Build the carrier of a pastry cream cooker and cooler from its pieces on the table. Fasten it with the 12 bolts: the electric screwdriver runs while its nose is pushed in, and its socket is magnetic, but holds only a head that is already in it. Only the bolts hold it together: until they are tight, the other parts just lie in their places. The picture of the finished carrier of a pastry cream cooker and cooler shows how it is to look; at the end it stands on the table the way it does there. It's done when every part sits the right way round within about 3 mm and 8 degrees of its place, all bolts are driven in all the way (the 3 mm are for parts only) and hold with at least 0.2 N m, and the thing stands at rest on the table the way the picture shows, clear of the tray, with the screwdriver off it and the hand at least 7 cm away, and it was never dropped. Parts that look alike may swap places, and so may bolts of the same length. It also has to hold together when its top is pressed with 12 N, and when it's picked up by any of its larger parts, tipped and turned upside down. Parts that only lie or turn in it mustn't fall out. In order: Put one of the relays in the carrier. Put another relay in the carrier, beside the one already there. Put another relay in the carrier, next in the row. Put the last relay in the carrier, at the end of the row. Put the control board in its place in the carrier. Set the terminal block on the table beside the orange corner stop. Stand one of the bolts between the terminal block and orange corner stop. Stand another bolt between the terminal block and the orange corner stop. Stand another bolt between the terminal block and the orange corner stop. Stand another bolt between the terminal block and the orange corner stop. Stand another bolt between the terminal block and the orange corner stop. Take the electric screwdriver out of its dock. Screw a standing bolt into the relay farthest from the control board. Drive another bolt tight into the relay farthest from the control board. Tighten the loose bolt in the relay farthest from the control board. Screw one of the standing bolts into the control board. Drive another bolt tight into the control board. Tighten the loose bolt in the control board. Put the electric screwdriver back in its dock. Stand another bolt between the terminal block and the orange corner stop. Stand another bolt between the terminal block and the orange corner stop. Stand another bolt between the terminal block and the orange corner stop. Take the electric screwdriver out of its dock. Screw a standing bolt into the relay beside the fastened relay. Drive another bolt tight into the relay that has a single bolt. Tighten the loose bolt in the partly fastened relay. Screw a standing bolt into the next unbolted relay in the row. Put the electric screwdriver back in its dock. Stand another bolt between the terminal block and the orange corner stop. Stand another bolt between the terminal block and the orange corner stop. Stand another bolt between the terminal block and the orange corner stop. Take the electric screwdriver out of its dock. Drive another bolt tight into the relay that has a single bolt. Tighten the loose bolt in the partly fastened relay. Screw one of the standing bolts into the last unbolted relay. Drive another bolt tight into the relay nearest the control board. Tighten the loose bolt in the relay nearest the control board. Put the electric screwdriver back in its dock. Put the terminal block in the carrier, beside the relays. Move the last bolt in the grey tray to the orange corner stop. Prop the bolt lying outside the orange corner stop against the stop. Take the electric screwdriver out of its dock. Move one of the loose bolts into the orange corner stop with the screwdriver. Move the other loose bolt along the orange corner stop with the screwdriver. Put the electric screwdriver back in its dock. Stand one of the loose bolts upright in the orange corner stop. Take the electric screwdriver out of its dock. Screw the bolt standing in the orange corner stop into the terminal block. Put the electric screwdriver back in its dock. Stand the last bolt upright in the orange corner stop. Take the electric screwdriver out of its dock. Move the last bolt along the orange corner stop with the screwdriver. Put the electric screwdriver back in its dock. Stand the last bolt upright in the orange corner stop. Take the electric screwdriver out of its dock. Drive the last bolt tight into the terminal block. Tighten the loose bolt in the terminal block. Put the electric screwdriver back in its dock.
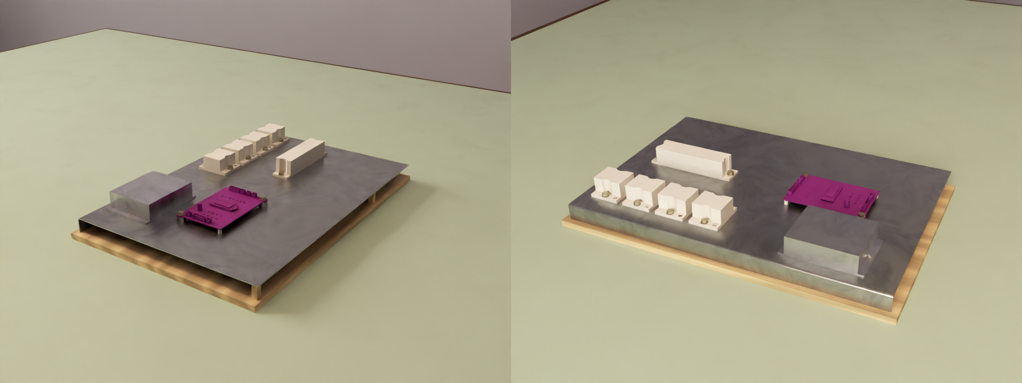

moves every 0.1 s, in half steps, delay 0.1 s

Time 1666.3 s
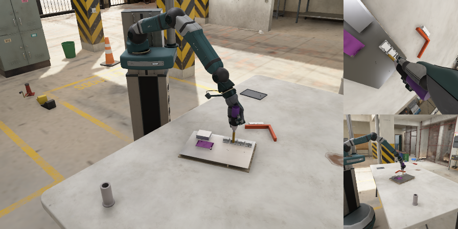C527 R569658526502551414565564540000t572592578i522552586m505543572e504556610

R498510498
R498510498
R496510498
hold
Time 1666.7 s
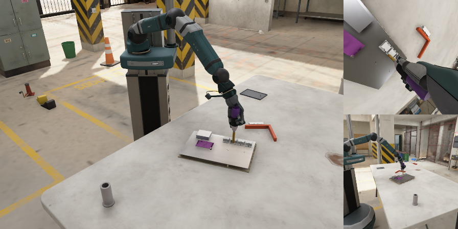C527 R569658526502551414565564540000t572592578i522552586m505543572e504557609

hold
hold
hold
hold
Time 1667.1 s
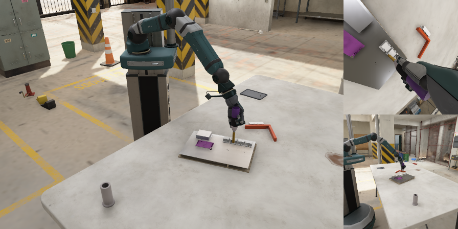C527 R569659526502551414565564540000t572592578i522552586m505543572e504557609

R496510498
hold
hold
hold
